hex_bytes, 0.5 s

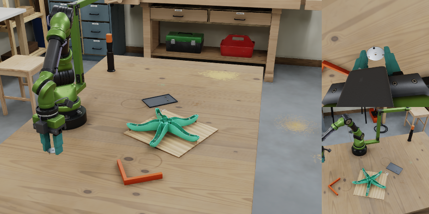R -362 694 1125, 0 100 0, -90 0 44, 40. Camera 809, 0 44 90, 100 1 0

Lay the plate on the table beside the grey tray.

53457C7E77FF7F837FA10
